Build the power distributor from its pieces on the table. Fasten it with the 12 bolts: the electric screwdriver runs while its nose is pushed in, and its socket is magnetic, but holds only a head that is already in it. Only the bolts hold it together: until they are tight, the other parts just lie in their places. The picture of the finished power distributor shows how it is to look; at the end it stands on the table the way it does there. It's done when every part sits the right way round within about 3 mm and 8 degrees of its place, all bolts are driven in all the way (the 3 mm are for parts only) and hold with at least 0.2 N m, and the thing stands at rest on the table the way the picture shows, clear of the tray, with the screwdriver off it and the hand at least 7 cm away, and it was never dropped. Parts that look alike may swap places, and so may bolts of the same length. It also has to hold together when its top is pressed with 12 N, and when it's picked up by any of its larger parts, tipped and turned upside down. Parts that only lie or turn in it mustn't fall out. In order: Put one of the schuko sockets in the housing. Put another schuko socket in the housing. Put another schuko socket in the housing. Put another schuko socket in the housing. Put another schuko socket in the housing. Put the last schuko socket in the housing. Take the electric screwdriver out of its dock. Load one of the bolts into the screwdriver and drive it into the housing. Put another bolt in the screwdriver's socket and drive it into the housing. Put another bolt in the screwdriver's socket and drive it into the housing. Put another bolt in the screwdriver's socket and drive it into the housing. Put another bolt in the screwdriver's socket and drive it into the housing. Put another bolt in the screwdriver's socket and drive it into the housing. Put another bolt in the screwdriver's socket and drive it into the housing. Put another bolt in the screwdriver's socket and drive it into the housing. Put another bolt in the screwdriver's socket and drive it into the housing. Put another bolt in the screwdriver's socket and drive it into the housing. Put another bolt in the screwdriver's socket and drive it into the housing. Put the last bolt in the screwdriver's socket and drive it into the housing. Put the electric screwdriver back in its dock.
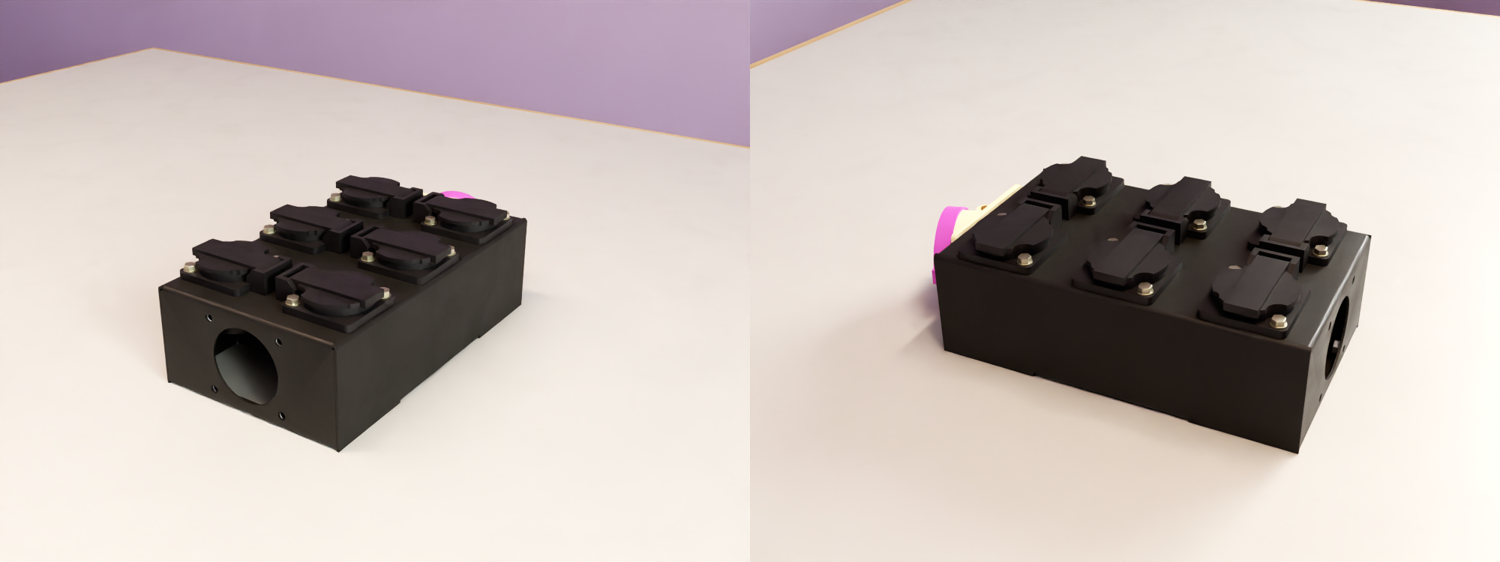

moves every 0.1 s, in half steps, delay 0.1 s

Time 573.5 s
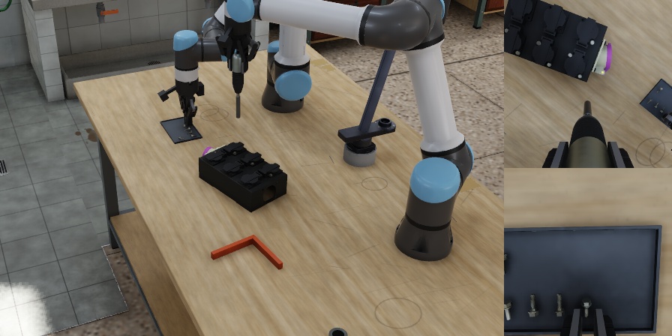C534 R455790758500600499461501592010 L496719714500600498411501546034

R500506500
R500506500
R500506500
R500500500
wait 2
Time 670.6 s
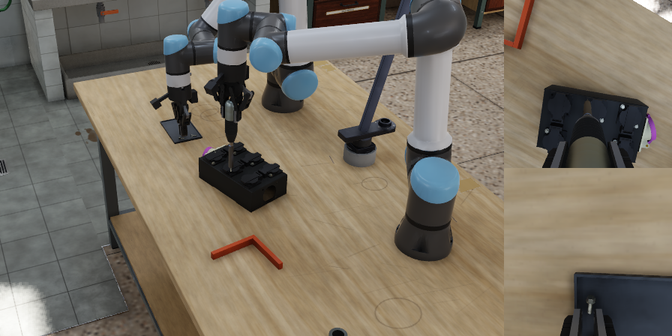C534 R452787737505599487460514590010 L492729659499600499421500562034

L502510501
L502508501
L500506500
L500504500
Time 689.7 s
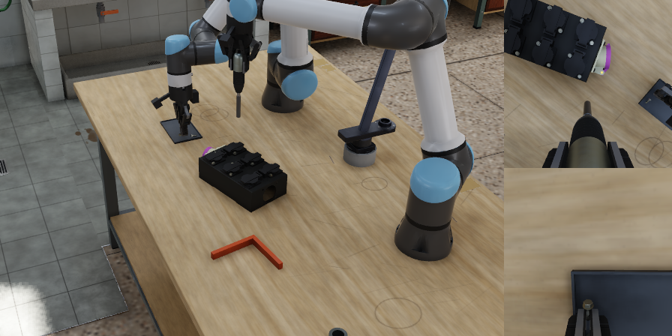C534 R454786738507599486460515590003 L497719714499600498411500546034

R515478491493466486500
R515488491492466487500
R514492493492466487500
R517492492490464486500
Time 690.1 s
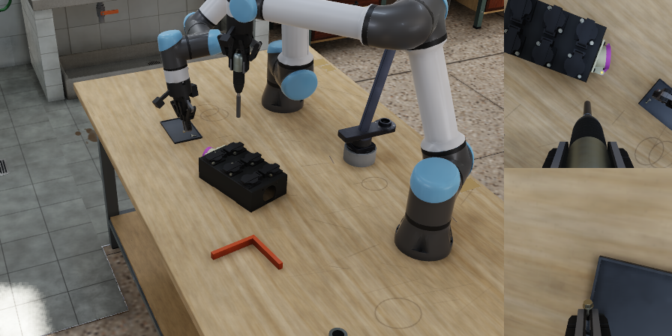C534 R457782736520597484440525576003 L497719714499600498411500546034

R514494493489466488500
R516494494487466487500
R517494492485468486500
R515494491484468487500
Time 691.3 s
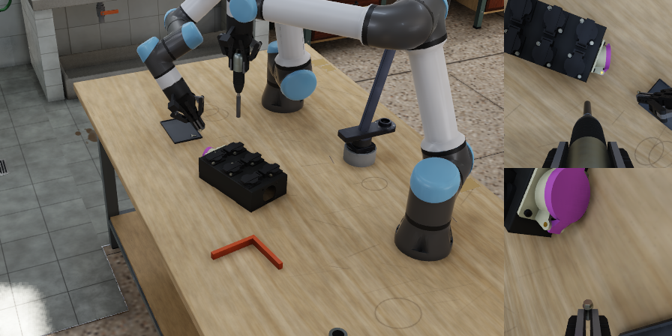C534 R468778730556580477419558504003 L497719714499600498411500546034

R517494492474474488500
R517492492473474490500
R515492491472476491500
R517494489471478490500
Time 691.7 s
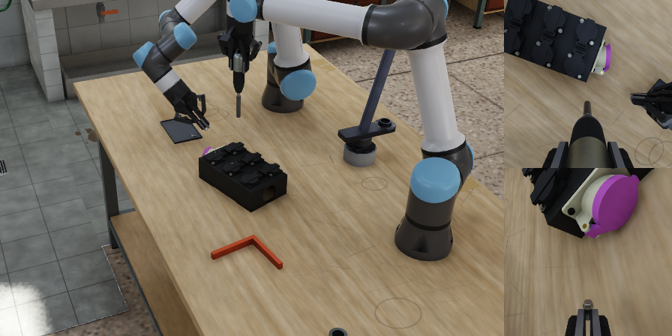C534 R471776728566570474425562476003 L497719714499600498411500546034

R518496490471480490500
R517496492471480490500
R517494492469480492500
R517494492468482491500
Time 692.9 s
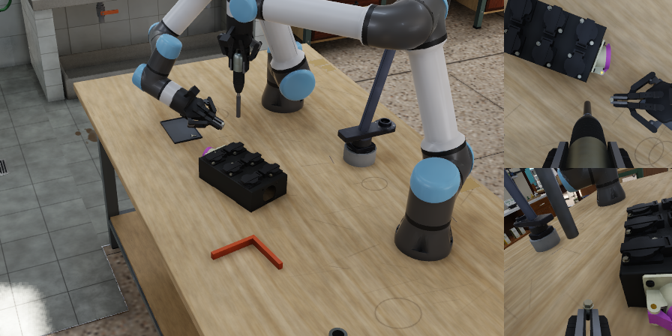C534 R483772722585535462452526416003 L497719714499600498411500546034

R522490488463496498500
R526486486463496498500
R533482483469496496500
R536482481476498496500
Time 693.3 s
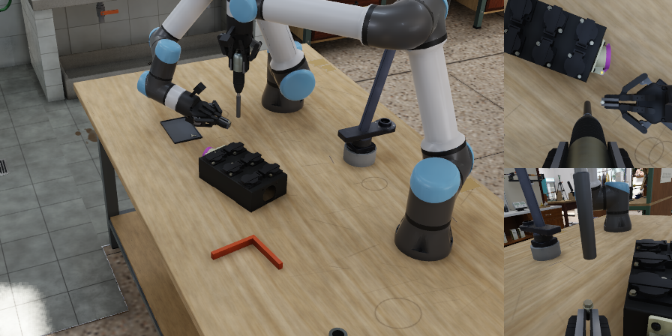C534 R489769719587523457455504411003 L497719714499600498411500546034

R533486483487500498500
R522490488
R510494495
hold
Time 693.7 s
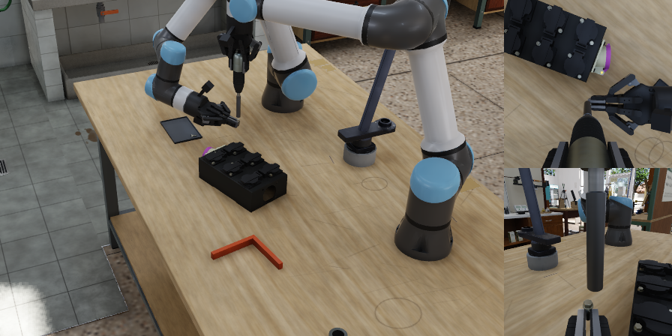C534 R494766717588520456455499411003 L497719714499600498411500546034

hold
R500500500
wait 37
L501500503500506500500
L503504507500514500500
L503506509500520500500
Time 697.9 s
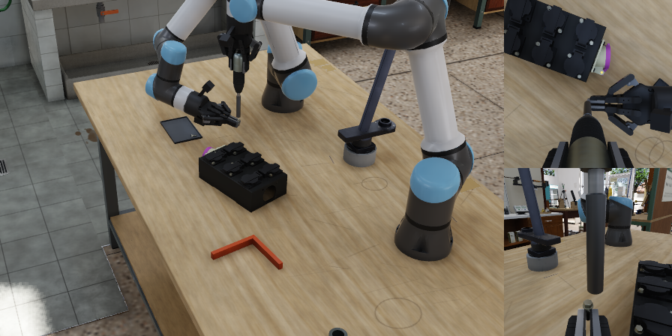C534 R494766717588520456455500411003 L497719714499600498413500549034

L501506506500522500500
L502506501500518500500
L500504500
L500502500
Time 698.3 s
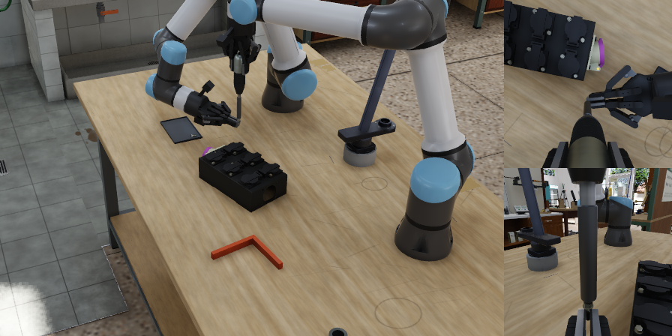C534 R494766717588520456455500411003 L497721715498600498421500561034

L500504500
L500504500
L500502500
hold
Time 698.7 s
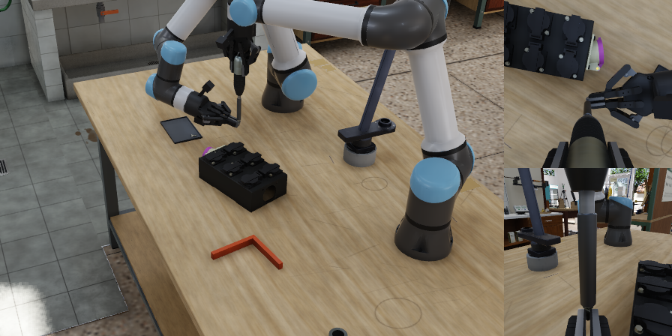C534 R494766717588520456455500411003 L497722715498600499420500561034

L500498500500496500500
R500500500 L500496500500498500500
L500496500500506500500
L500496500500510500500
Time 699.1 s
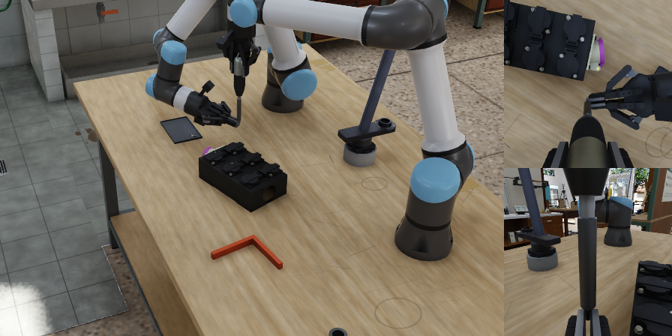C534 R494766717588519456455500411003 L497722715498600499420500560034

hold
hold
hold
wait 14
R500502500499500502504
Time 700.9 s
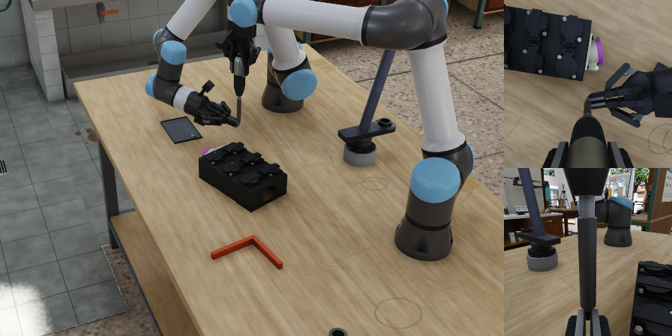C534 R494766717588519456455500411003 L497722715498600499422499563034

hold
R500500500
hold
hold
hold
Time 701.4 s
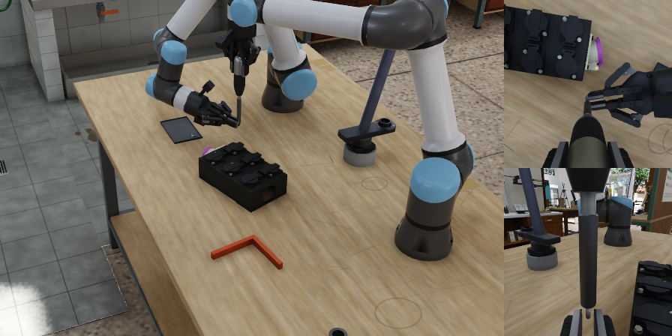C534 R494766717587520456455499411010 L497722715498600499422499563034

hold
hold
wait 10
R499500502
R488504507 L500492500
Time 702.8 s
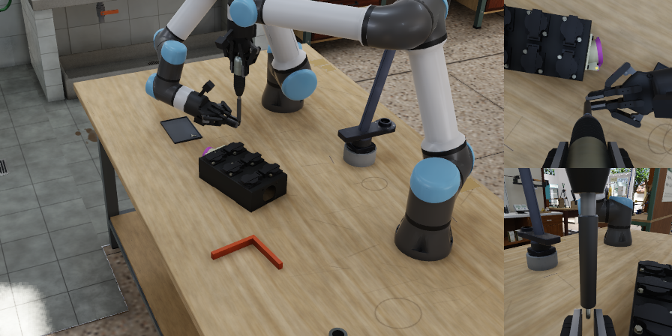C534 R494766717587520456455499411010 L497722715498600499422500563034

R475508512503500499500 L502486494
R466510519513500499500 L505486467
R462512521523502501500 L509490439500498500500
R471510519531502504500 L512496419
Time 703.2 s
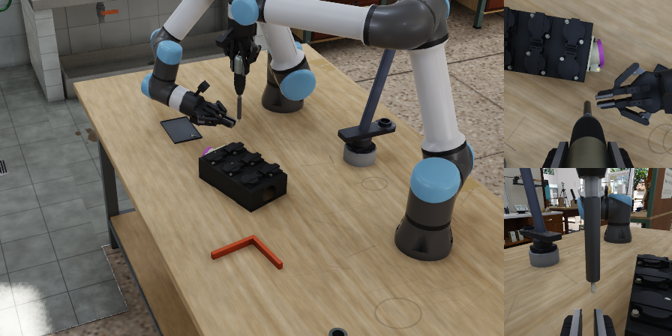C534 R489768720587522457455505411010 L498720710498600499422499563034

R481508514536504504500 L515502412
R487506513538506504500 L515504407498498499500
R488506511538506504500 L516506406
R490506512537508505500 L515504404
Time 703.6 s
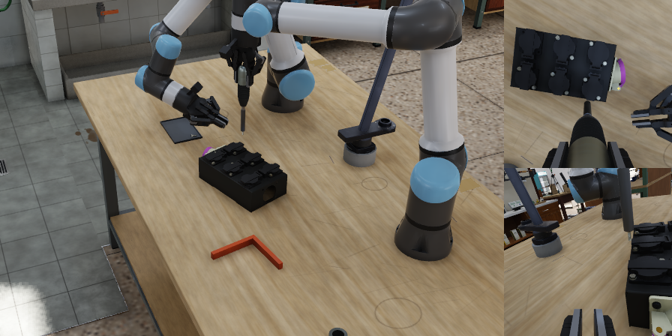C534 R484770723585535461451527417010 L501721691499600499421499562034

R490506512536510507500 L513502403500498500500
R490506512534510506500 L513502403
R488504511534512506500 L511504407
R488506511533514507500 L509510417497498501500
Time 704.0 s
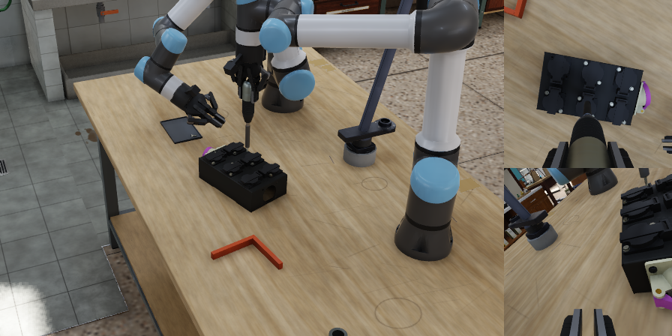C534 R482771726581548466444546431010 L504722670498600500421499561034

R488506511532516509500 L508516433
R487508513533516507500 L505518460
R488506511531516508500 L500514488
R488506511531518508500 L500508500
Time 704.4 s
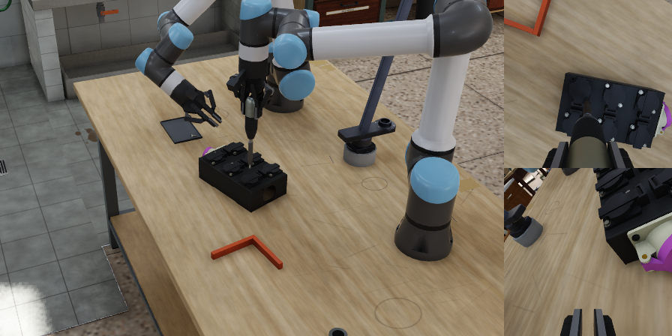C534 R479773728574560470434558452010 L505726658498600499420499560034

R488504511531520508500
R488506511529522510500 L500498500
R488506511528522511500
R486504510527524510500
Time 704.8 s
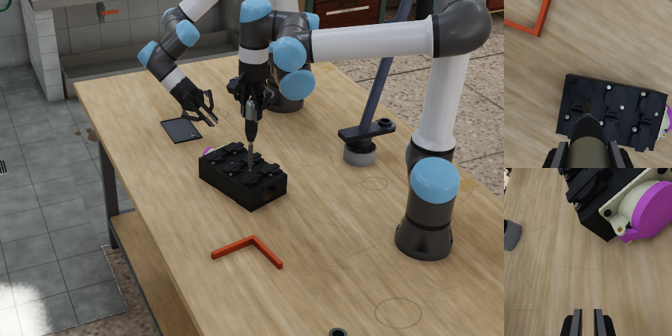C534 R476774731566570473425562477010 L505727658498600498420500560034

R486504510527524510500
R489506510525524509500
R489506510524526511500
R488504511524528511500
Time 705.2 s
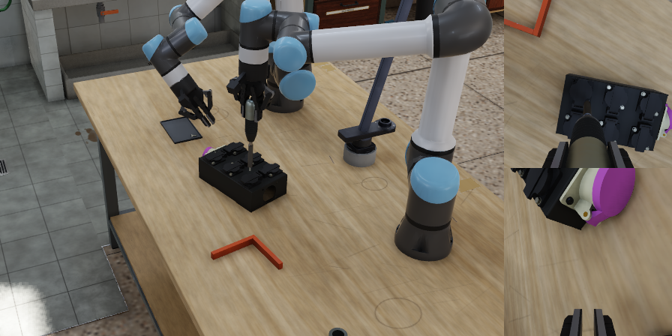C534 R473775733556579477419558503010 L505727658498600499420499560034

R489504510521528511500
R488504511521528511500
R488504511521528511500
R488506511518530512500
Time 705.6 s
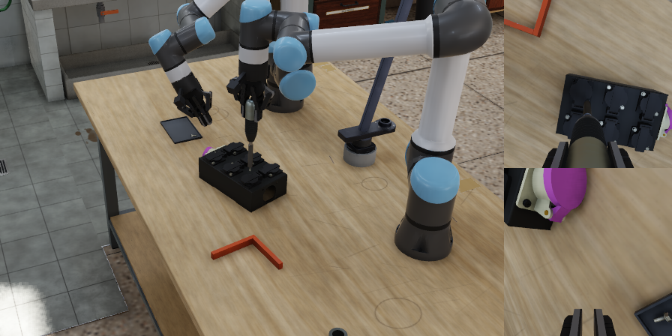C534 R471776736545587480418549530010 L505727658498600499420499560034

R489506510517530514500
R489506510517532514500
R489506510516532513500
R488508511514532512500
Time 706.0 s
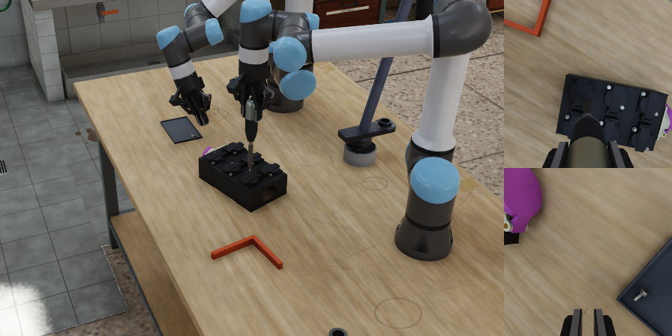C534 R468778738532593482425537555010 L505727658498600499420499560034

R488508511513532513500
R489508510511532512500
R489508510510534514500
R487510508510534514500
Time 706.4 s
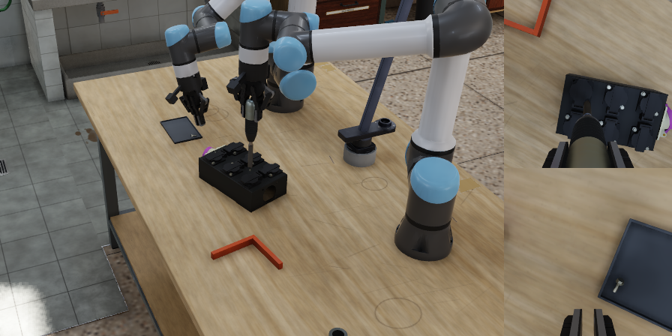C534 R465779740520597484438525574010 L505727658498600499420499560034

R489512510508534513500
R490520508507528512500
R494528506505524510500
R496530502
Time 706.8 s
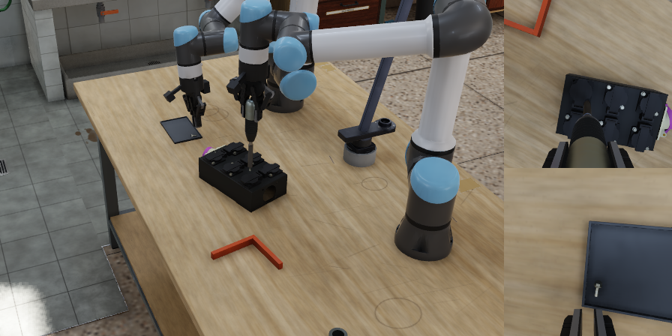C534 R463783742508599487456516588010 L505727658498600499420499560034

R499524502501504503500
R500512500
hold
hold
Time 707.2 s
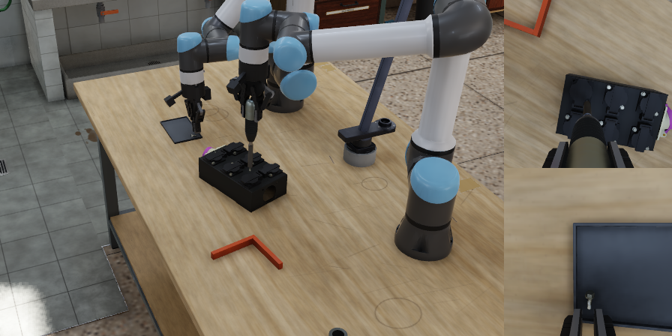C534 R463787742506599487459514590010 L505727658498600498420499560034

R500500500
hold
hold
hold
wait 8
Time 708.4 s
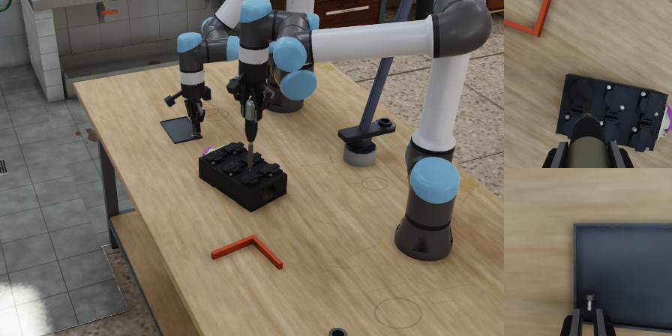C534 R463787742506599487459514590010 L505727658498600499420499560034

hold
hold
hold
hold
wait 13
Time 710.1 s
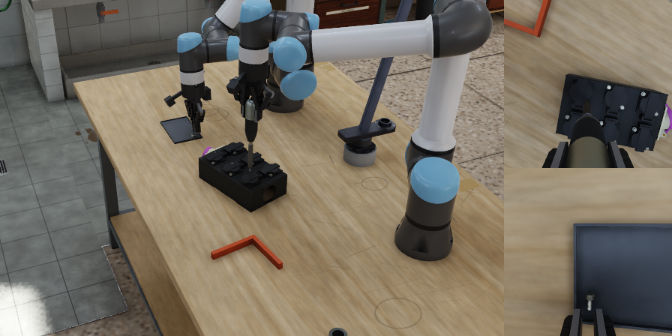C534 R463787742506599487459514590010 L505727658498600499420499560034

hold
hold
hold
hold
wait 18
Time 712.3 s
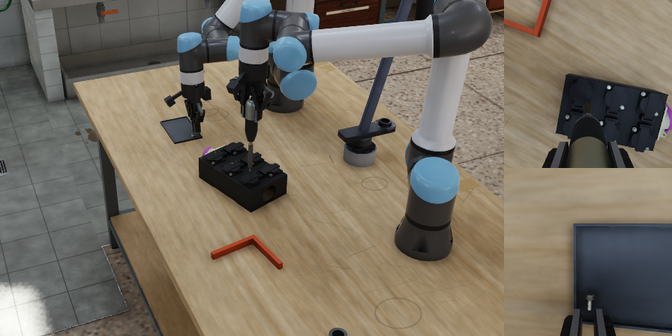C534 R463787742506599487459514590010 L505727658498600499420499560034

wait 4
L499502502
L499508504
L501512506
L501512503
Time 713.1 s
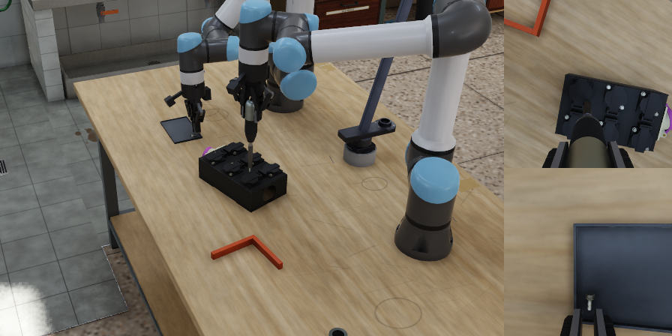C534 R463787742506599487459514590010 L505728659498600498420500560034

L500510500
L500508500
L500508500
L500508500
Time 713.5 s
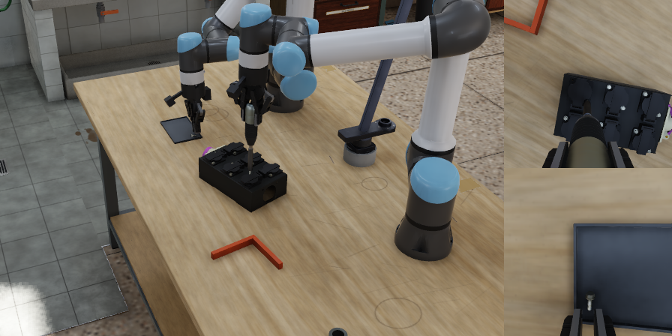C534 R463787742506599487459514590010 L505731659498600498420500560034

L500504500
L500502500
L500502500
hold
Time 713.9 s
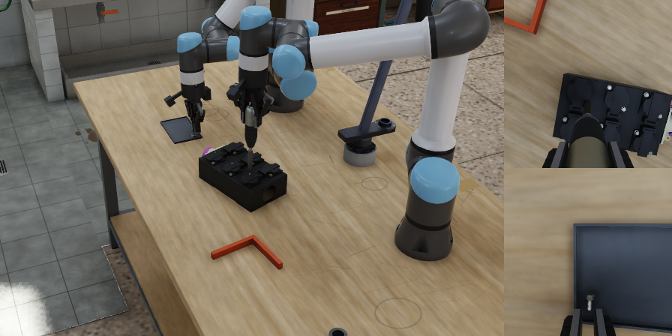C534 R463787742506599487459514590010 L505732659498600498420499560034

hold
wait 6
L500504500
L500510500
L500512500
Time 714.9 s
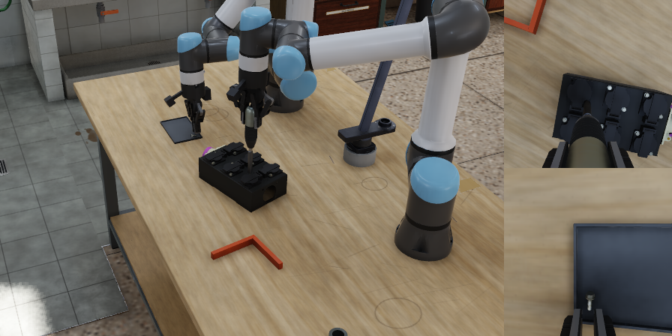C534 R463787742506599487459514590010 L505733659498600498420500560034

L500510500
L500512500
hold
hold
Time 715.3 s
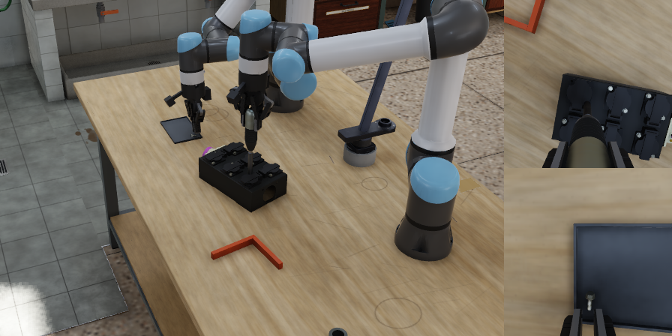C534 R463787742506599487459514590010 L505734659498600498420500560034

L500508500
hold
L500510500
hold
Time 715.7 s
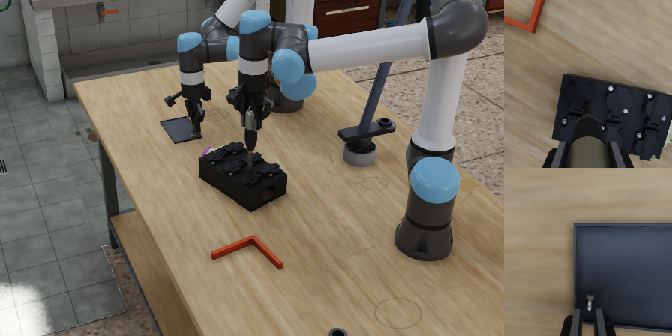C534 R463787742506599487459514590010 L505735659498600498420500560034

hold
hold
L500510500
hold
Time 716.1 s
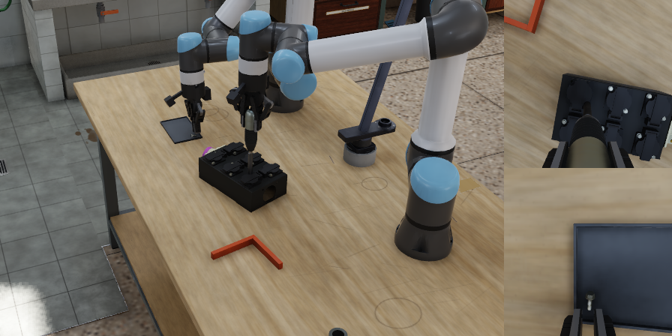C534 R463787742506599487459514590010 L505735659498600498420500560034

hold
L500510500
hold
hold
